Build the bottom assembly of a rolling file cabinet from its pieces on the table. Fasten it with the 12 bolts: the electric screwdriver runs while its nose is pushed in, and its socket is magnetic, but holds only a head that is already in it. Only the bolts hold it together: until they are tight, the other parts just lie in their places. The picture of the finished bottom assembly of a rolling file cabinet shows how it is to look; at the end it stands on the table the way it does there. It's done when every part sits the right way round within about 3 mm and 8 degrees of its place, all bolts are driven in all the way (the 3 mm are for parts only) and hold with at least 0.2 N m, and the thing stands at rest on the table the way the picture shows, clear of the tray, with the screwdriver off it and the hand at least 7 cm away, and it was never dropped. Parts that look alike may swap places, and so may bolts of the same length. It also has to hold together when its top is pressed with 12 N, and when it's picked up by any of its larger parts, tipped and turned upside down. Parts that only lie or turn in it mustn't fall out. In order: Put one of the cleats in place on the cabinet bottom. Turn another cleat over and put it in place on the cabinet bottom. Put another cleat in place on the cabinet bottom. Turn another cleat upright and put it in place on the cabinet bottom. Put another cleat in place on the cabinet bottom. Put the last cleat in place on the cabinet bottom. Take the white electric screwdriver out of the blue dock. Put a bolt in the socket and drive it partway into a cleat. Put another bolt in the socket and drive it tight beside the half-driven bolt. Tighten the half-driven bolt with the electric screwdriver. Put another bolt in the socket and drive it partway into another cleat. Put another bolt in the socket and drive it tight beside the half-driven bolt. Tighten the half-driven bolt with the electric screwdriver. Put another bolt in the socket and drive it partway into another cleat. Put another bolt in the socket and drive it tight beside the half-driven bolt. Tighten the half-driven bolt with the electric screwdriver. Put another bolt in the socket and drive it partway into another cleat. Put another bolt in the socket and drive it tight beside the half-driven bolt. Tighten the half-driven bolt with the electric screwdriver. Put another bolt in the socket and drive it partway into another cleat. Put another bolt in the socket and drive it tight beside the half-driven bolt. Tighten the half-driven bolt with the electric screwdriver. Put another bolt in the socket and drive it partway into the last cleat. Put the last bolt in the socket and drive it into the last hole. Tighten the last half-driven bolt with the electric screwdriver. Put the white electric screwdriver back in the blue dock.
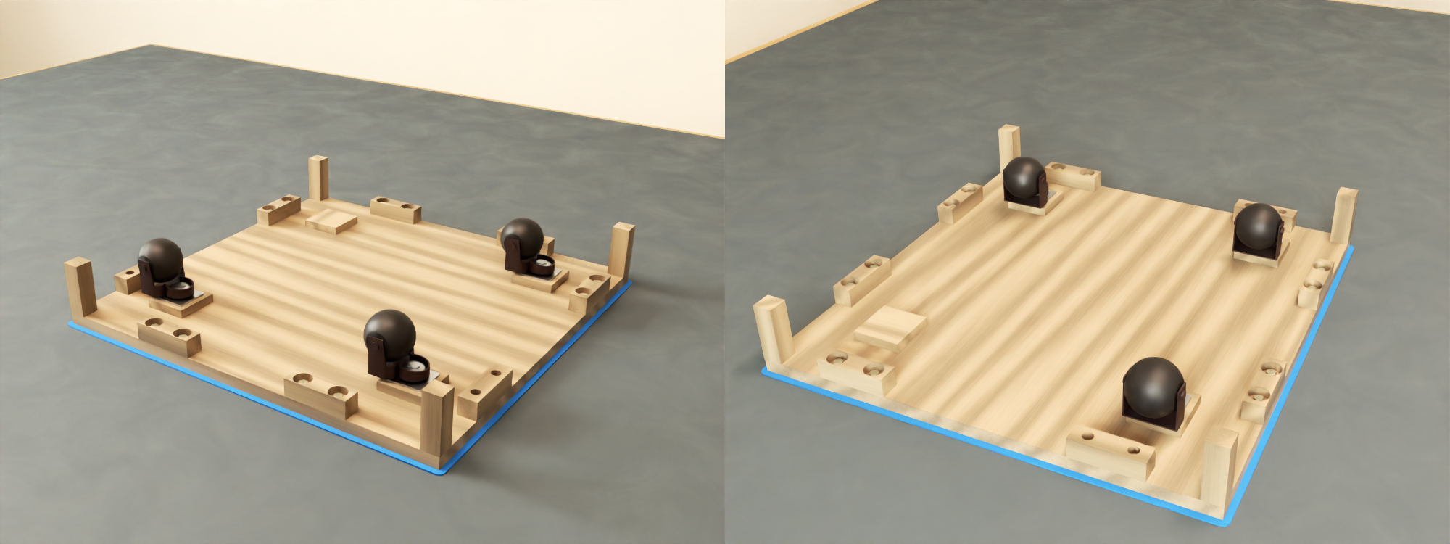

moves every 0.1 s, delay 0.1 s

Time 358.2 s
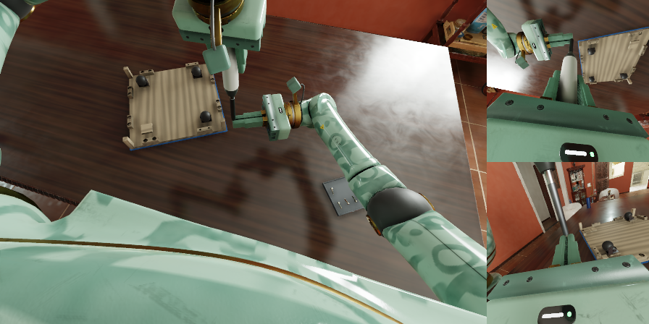C564 R489603333401501486486500599003e562587272 L490564334506595530402500521030e417528330

L499502498
L499501497
L500502497
L501502498
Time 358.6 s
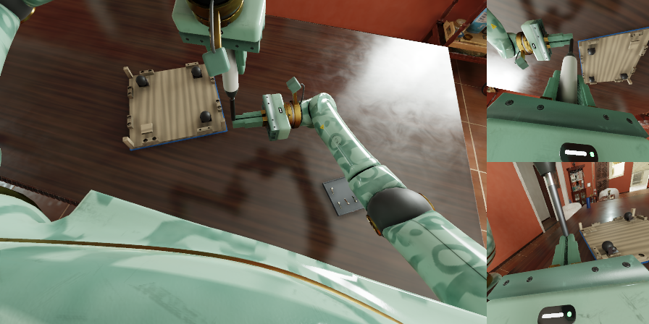C564 R489603333401501486486500599003e562587272 L490565334506595531402500521030e417529330

L502501499
L501499499
L500497499
L500497499
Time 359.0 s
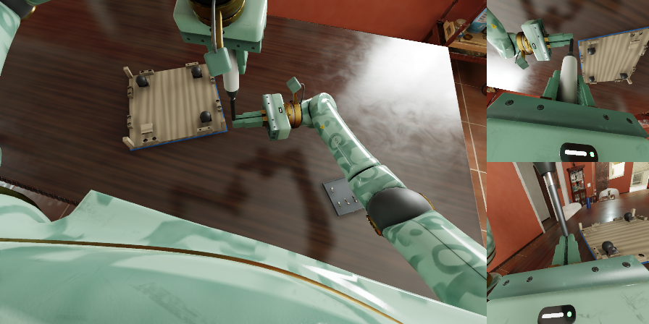C564 R489603333401501486486500599003e562587272 L490564334506595531402499520030e417528330

L500499499
hold
hold
hold
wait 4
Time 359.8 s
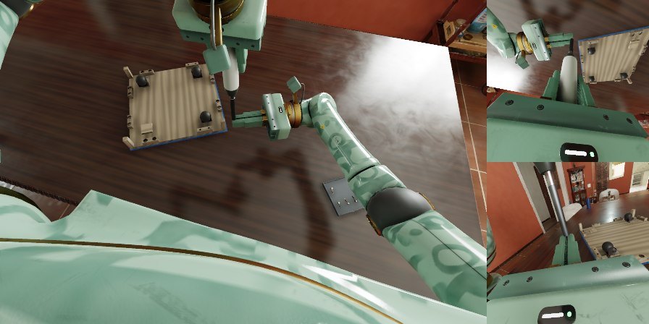C564 R489603333401501486486500599003e562587272 L490564334506595531402500521030e417528330

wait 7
R500499500500500500517
hold
hold
hold
hold
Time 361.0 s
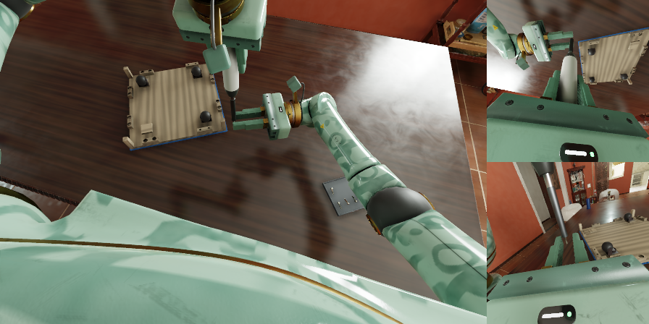C564 R489603333401501486486500599020e562587272 L490564334506595530402500521030e417528330

R504501499 L499492499
R512502500 L498484499
R521504499503500498500 L489485504
R528506497508500495500 L476495512500502500500e475508493
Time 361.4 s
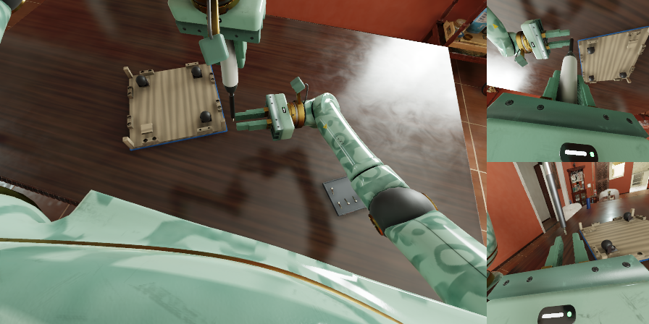C564 R492603333401501486486500599020e563587272 L489560334506595530402500521030e417526329

R531508491515499491500 L465505518500503500500
R534509486522497486500 L459510522500503500500
R536509482526495483500 L459511522500503501500
R536511482527494482497e530501481 L460511522500503501500e466522480
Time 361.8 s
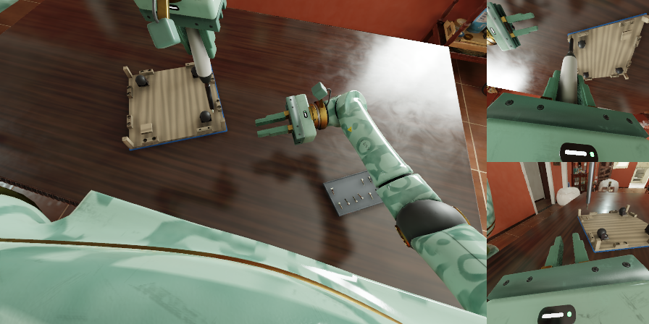C564 R506606329403521486482478596020e574588267 L474562342508595529403501525030e403531324

R536511483526491482509 L460511523500503500500
R536511482526489482497 L459512523500503500500
R535511481525487482500 L459511523500504501500
R534512480524486481500 L458510524500504501500
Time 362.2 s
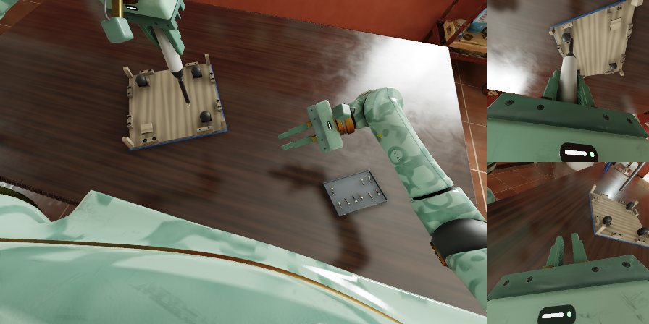C564 R521611322414550489461451578014e587588259 L457568352510595529404501530030e389540315

R533512480522484481497e520497484 L458511525500503500500
R531513479521482481500 L459512524501503500500
R531513479520481481497 L459512523501503500500
R532513478518480481500 L458510523500503501500
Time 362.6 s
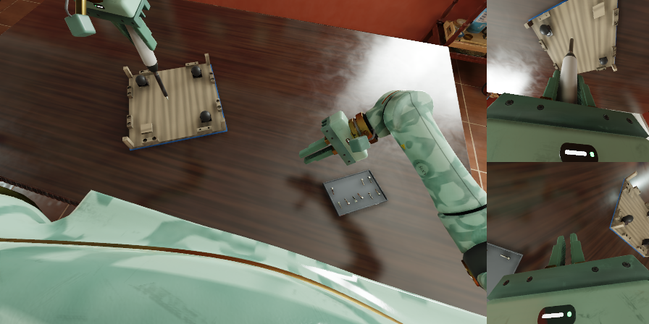C564 R535616313434575492431445547006e596587252 L439573363511595528406501535030e380542306

R532512478516479480500 L457510523500503501500
R531510480515478480500e513495487 L457511522500504500500
R530510480513476480500 L457512521500504500500
R530512478511476479500 L457512522501503500500
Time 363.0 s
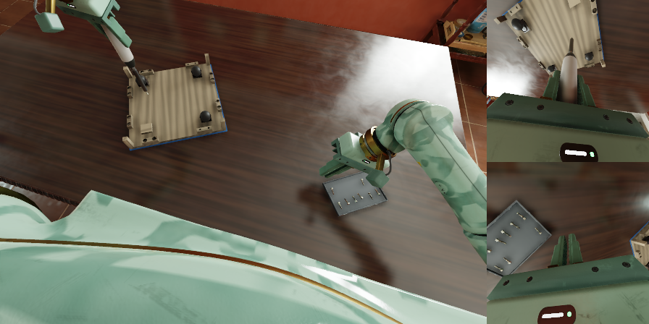C564 R548621304461592496408461510006e603584245 L421578373513595527408501540030e375542300

R530513477508477480500 L459512521501503500500
R529512479506478481500 L462510519500503500500
R523509483504481484500e505499487 L471508514
R516507487503487489500 L482505509500501501500
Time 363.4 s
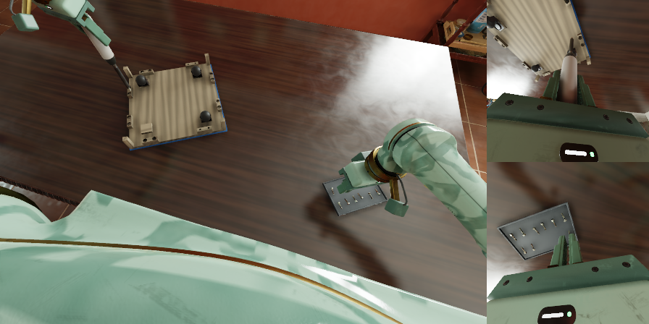C564 R560626295489599499404490475006e608582238 L404584382514595526410501544030e374543299

R510504492501492493500 L491502505501501501500
R506503495500495495500 L495500503
R503501498 L497499502
hold
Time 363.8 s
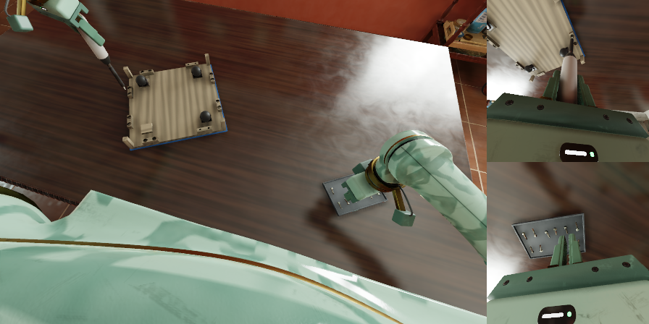C564 R564628292499600500407499464006e609582235 L399585384513595527411500545030e375544299

hold
L501499499
hold
hold
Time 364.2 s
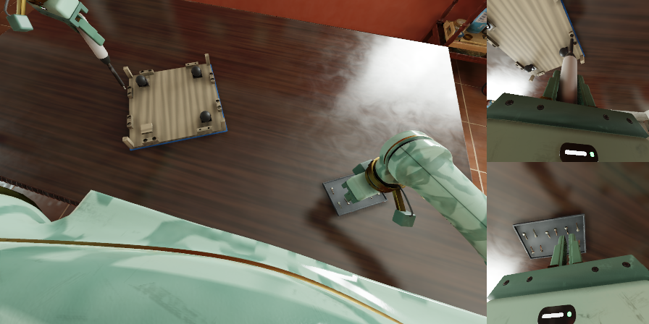C564 R564628292499600500407499464006e609582235 L399585384513595527411500545030e375544300

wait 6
R500504499500499500500
R500511499500498500500
R500515499500498499500
R501513500501498499500
